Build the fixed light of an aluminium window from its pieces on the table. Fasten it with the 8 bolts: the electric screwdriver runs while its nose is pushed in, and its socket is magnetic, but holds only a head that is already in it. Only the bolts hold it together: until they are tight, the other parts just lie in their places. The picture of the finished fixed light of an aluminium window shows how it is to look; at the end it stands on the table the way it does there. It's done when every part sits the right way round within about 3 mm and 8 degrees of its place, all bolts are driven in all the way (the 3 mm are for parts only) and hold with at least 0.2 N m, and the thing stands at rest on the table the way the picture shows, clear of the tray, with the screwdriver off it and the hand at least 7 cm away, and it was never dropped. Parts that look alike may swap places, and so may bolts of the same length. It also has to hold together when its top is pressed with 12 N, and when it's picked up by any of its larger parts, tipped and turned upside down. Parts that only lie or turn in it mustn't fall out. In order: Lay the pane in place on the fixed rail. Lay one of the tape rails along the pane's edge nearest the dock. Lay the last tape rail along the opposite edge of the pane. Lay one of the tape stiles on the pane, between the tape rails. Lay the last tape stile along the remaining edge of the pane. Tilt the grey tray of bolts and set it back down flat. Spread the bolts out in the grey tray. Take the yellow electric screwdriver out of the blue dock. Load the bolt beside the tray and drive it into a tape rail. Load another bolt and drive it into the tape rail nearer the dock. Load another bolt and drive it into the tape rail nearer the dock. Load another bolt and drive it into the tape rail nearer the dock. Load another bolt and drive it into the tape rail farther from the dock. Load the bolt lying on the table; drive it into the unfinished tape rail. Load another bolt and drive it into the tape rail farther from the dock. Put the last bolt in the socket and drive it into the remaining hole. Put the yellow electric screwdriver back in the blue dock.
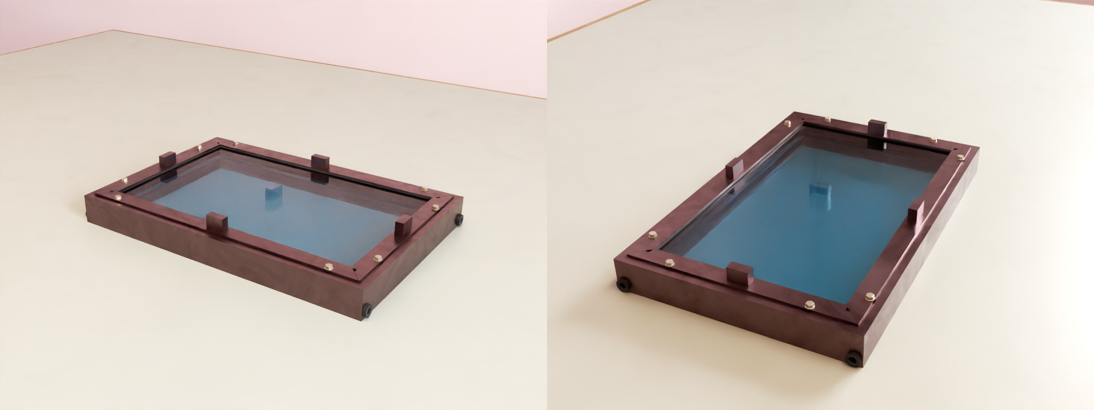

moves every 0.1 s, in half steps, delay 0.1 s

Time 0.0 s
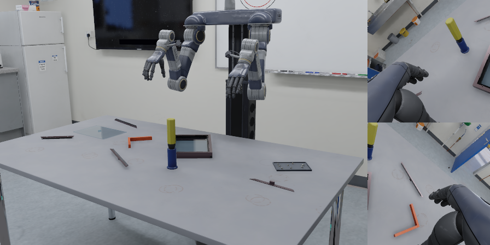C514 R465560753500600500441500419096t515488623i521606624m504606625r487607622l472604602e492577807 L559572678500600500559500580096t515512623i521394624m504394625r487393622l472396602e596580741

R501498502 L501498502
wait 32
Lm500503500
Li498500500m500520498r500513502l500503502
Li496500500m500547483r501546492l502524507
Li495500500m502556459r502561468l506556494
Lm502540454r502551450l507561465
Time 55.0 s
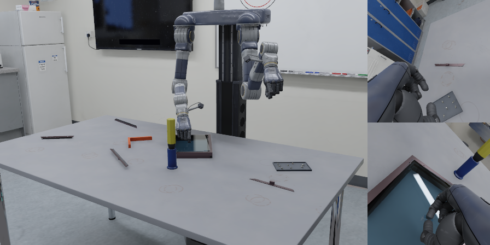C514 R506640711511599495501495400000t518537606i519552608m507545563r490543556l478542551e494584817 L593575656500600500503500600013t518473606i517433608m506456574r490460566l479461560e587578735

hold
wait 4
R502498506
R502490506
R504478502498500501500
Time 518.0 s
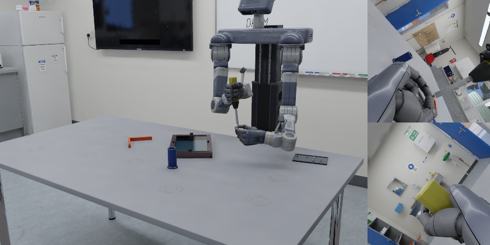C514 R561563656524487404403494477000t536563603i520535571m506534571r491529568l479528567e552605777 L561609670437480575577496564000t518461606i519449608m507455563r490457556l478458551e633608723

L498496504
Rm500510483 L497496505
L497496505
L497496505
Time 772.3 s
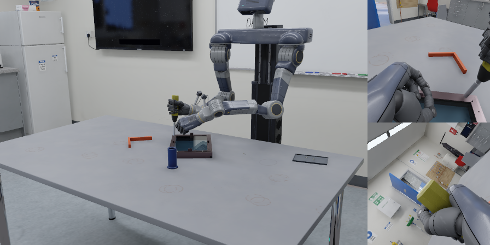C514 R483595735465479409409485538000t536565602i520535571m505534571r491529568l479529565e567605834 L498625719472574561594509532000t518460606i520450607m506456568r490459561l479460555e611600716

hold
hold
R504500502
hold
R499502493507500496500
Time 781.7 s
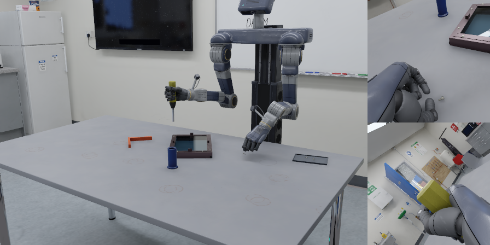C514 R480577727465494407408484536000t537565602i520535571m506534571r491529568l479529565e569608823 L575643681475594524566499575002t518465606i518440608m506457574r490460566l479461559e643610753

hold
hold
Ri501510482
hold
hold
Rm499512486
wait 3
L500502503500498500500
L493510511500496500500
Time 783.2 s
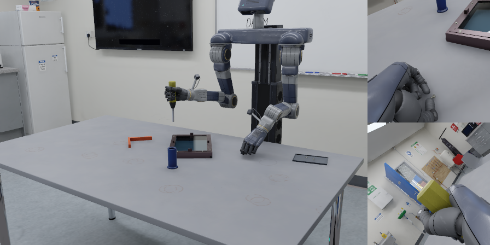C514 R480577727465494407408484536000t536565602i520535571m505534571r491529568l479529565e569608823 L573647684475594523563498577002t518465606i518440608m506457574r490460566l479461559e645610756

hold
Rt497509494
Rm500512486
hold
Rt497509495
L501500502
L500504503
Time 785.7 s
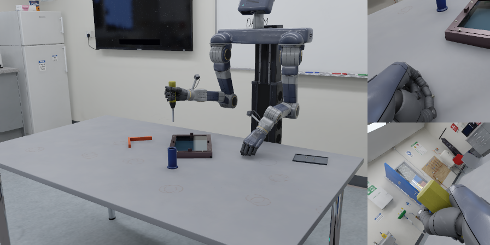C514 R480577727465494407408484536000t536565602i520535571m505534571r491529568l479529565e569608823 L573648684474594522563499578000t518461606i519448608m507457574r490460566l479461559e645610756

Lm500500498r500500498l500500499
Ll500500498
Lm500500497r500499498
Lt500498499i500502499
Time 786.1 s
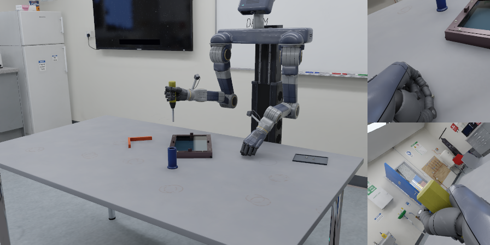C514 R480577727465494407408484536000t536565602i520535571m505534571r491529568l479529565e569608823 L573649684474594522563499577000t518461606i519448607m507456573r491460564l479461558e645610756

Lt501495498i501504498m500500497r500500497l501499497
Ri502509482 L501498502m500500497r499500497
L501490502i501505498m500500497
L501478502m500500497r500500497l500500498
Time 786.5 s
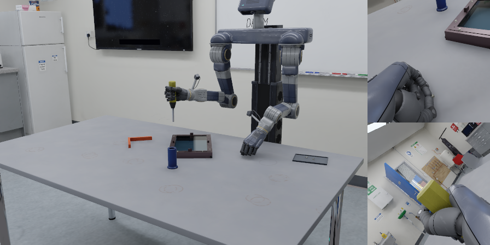C514 R480577727465494407408484536000t536565602i520535571m505534571r491529568l479529565e569608823 L573648684474594523563498578000t518461606i519448608m507456569r490459561l479460555e645610756

L501472502m500500497l500500498
L501476502m500500497r500499497
L501486502m500500497l500499498
Rr499514484 Lr500499498
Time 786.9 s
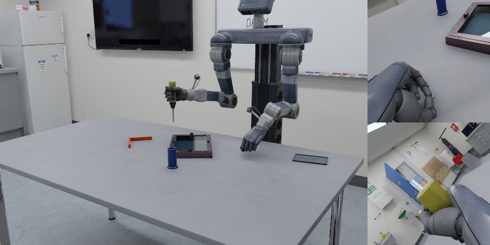C514 R480577727465494407408484536000t536565602i520535571m505534571r491529568l479529565e569608823 L573644684474594523563499578000t518461606i519449608m507456565r490459558l479460553e645610756

Lm500499498r500499498
Ll500499499
Lr499499499
Li501504497
hold
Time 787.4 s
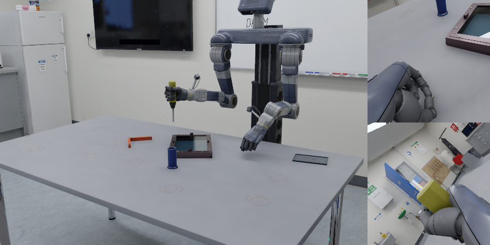C514 R480577727465494407408484536000t536565602i520535571m505534571r492529568l479529565e569608823 L573643684474594523563499577000t518461606i519449608m507455563r490458556l478458551e645610756

Rr498514484
Ri501510482
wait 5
L501498502
R513496494503496500500 L501484502
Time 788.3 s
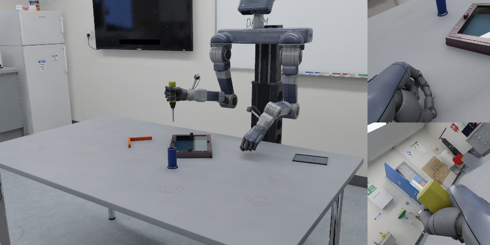C514 R480577727465494407408484536000t536565602i520535571m505534571r491529568l479529565e569608823 L573643684474594523563499577000t518461606i520449608m507455563r490458556l478458551e645610756

R527492482503492500500 L503464500
R544484465502486499500 L519448495499502498500
R558478451502482499500 L539440488496502495500
R570476444500478500500 L564452480492504494500
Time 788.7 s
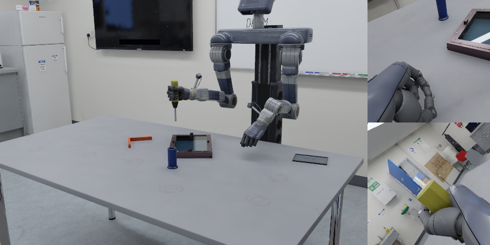C514 R486576723470494405406484530000t536565602i520535571m505534571r491529568l479529565e568608823 L574637683475594522564499577000t518461606i520449608m507455563r490458556l478458551e644610754

R577476443500476500500 L586472475489506491500
R578476440503476500500 L596484471490506488500
R578476437503476500500 L600484470490506488500
R576476436502476499500 L601484467490506488500
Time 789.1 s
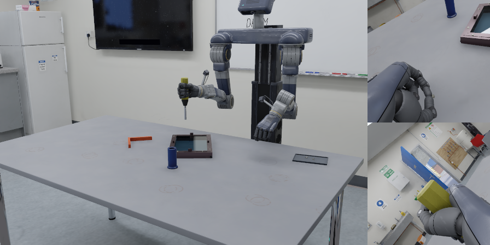C514 R502570710487494401402484514000t536565602i520535571m505534571r491529568l479529565e564609821 L591629678482597516566500575000t518461606i520449608m507455563r489458556l478458551e642610755

R578476437502478499500 L599484469490506488500
R579478439500480500500 L596486471488506489500
R579480436500480500500 L596488471488506489500
R578484434500482497500 L593488474490506488500
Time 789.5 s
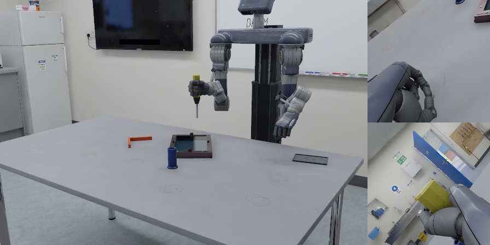C514 R519566695504494400401485497000t536565602i520535571m505534571r491529568l479529565e557611813 L613626670491599508569501572000t518461606i520449608m507455563r489458556l478458551e640611751

R578490431499484496500 L586486477491506489500
R575494431499488496500 L567490483494504492500
R574496432499490496500 L545494488495502494500
R574496432496490495500 L525496495
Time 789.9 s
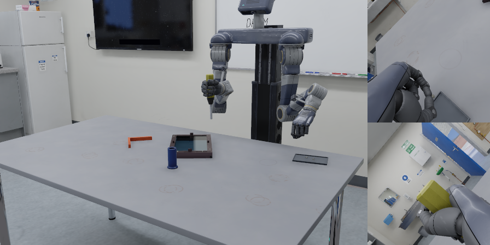C514 R537563680515492402402488486000t536565602i520535571m505534571r491529568l479529565e551611800 L631624665498600501572501569000t518461606i520449608m507455563r489458556l478458551e638611744

R573496431496492495500
R569496436498492494500
R564496443499494496500 L498498501
R549498456499496496500
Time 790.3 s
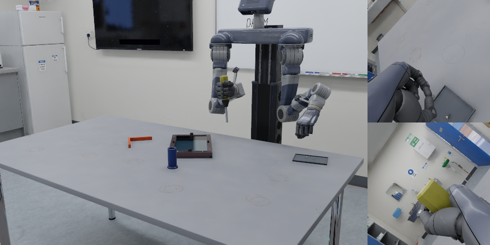C514 R553563664521487403402491480000t536565602i520535571m505534571r491529568l479529565e549608785 L635624664499600500572500569000t518461606i520449608m507455563r489458556l478458551e638611742

R534498472500496497500
R517500489
R506498500i502510483
Rr498514484
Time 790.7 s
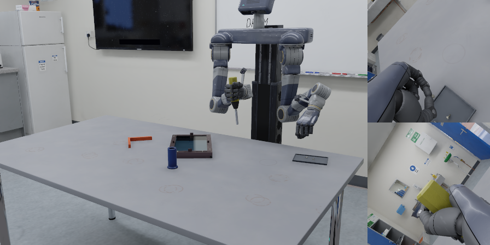C514 R561563656523486404403493478000t536565602i520535571m505534571r491529568l479529565e550605777 L635624663499600500572500569000t518461606i520449608m507455563r489458556l478458551e638611742

hold
hold
hold
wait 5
L501496504500492500500
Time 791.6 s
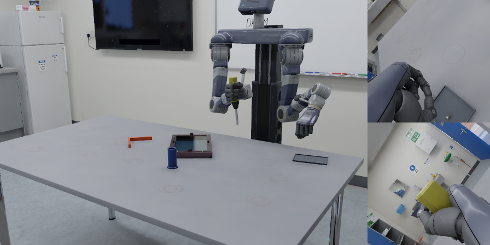C514 R561563657523486404403493477000t536565602i520535571m505534571r491529568l479529565e550605777 L635624663499600500572500569000t518461606i520449608m507455563r489458556l478458551e638611742

L500496506500480500500
L494496505501466502500
L485494504506456508500
L463492503520466520500
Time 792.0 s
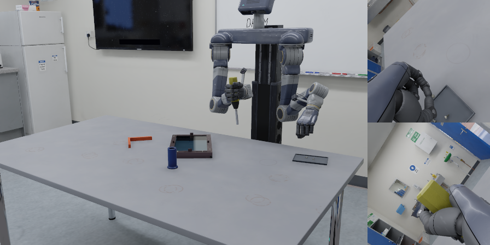C514 R561563657523486404403493477000t536565602i520535571m505534571r491529568l479529565e550605777 L634623664499600501562500579000t518461606i520449608m507455563r489458556l478458551e638611746

L436490502534486537500
R500498500l498512479 L422490500540502547500
L419492500540508550500
L418492502538510552500
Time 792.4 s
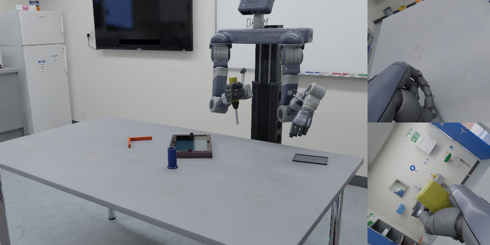C514 R561563657523486404403493477000t536565602i520535571m505534571r491529568l479529565e550605777 L621622665474594522551494586000t518461606i520449608m507455563r489458556l478458551e638611740

L418492501538510552500
L418496501538510552500
L418500501538510552500
L418500501538510552500
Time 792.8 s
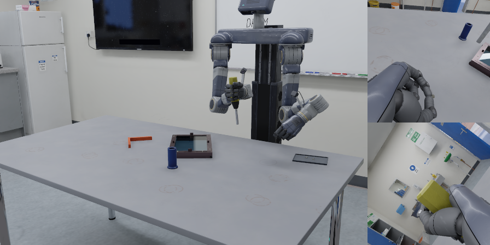C514 R561563657523486404403493477000t536565602i520535571m505534571r491529568l479528565e550605777 L600620666443563553562490578000t518461606i520449608m507455563r489458556l478458551e637610730

L415496501538510552500
L413496503538510552500
L413498505537510550500
L413500505538508549500
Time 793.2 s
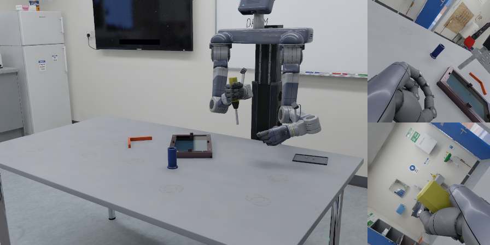C514 R561563656523486404403493477000t536565602i520535571m505534571r491529568l479528565e550605777 L583618666433525570570493571000t518461606i520449608m507455563r489458556l478458551e635609726

L414500504537508547500
L428494508529506538500
Rl499512480 L448484513519502526500
L467476517510500515500
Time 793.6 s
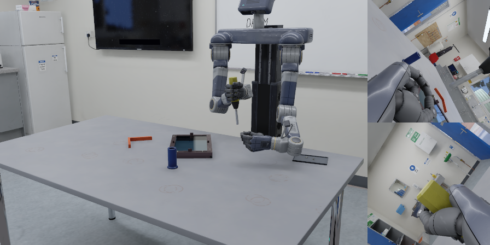C514 R561563656523486404403493477000t536565602i520535571m505534571r491529568l479528565e550605777 L564615667437480575577500564000t518461606i520449608m507455563r489458556l478458551e628606719

L483474517
L493484511
Rm500512486 L497494505
L500496503
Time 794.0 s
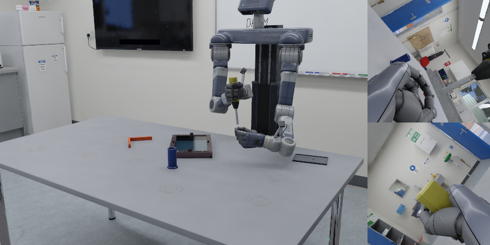C514 R561563657523486404403493477000t536565602i520535571m505534571r491529568l480529565e550605777 L560611670438475575577501564000t518461606i520449608m507455563r489458556l478458551e628607721

hold
Lt501495498
Rl498512480
Lt501495497
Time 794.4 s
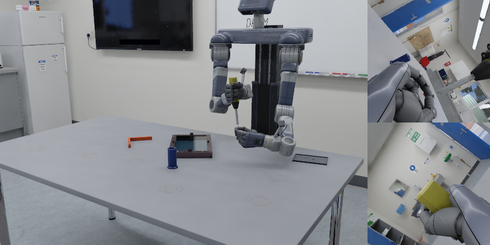C514 R561563656523486404403493477000t536565602i520535571m506534571r491529568l480529565e550605777 L560611670438475575577501564000t518461606i520449608m507455563r489458556l478458551e628607722

hold
hold
hold
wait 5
Ri501510482 Lt502493496i501506496
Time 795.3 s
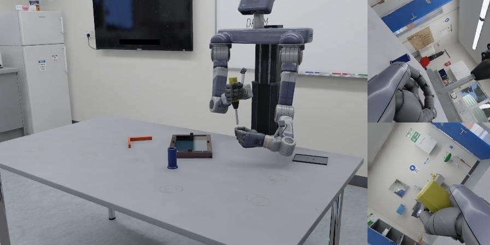C514 R561563656523486404403493477000t536565602i520535571m506534571r491529568l479529565e550605777 L560611670438475575577501564000t518461606i520448608m507455563r489458556l478458551e628607722

L501496502500500494500t503487492i502511492m500500501r500500501l501500501
L503494500501500492500t502484490i502514490l501500500
Rr499514485 L501492502t502484490r500499500
L500490503i503515490m500500499l500500499
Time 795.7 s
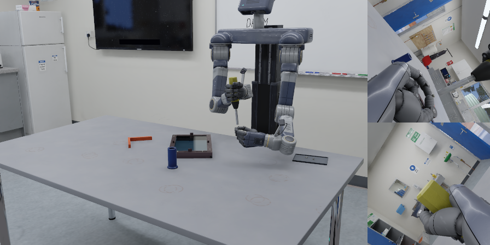C514 R561563656523486404403493477000t536565602i519535571m506534571r491529568l479529565e550605777 L561610669437477575577499564000t518460606i520449607m507455564r490458557l478458552e628607722

L498490504t503484489
L497492505r500500499
Rr498514485
L498494507
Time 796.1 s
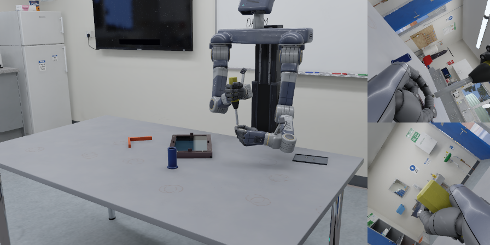C514 R561563656523486404403493477000t536565602i519535571m506534571r492529568l479529565e550605777 L560609669437477574577498564000t518460606i519449608m507455563r490457556l478458551e628607723

hold
hold
Rl499512480 L498498504
L497498505
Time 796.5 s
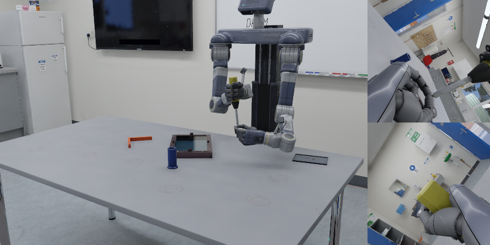C514 R561563657523486404403493477000t536565602i519535571m506534571r491529568l479529565e550605777 L560608670437477574577498564000t518460606i519449608m507455563r490457556l478458551e629607723

L497498505499500498500
L498498504496500495500
L500496503494500492500
L501496502494500490500
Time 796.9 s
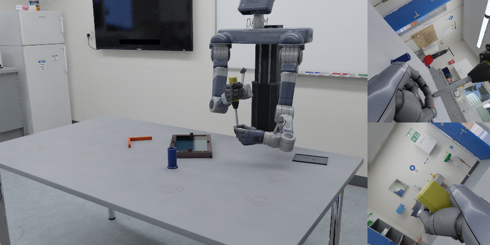C514 R561563656523486404403493477000t536565602i519535571m506534571r491529568l480529565e550605777 L560609670437479575577498564000t518460606i519449608m507455563r490457556l478458551e629608723

L501496502491500486500
Rl498512480 L503496500490500485500
R500498503500500500500 L503496500493500488500
L503496500495500494500
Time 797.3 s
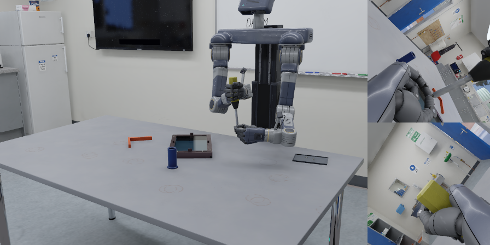C514 R561563656524486404403493477000t536565602i519535571m506534571r491529568l479529565e550605777 L560609670435491576576494564000t518460606i519449608m507455563r490457556l478458551e629608724

R500498503 L503496503
Ri502510482m499512486 L501496504501500502500
L500494506
L497490505
